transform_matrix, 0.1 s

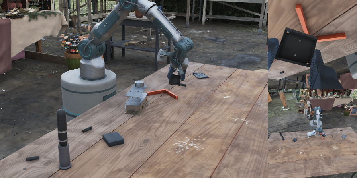R 519 68 130, -43 41 -81, -84 -52 18, 60. Base. Camera 1203 -1580 703, -46 82 -34, 87 49 1
matrix: 0.343 -0.836 -0.428 0.519 -0.753 -0.517 0.406 0.068 -0.561 0.183 -0.807 0.130; gripper: 0.060
base: 0.000 0.000 0.000

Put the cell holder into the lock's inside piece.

matrix: 0.361 -0.851 -0.382 0.508 -0.838 -0.476 0.268 0.038 -0.410 0.223 -0.884 0.142; gripper: 0.051
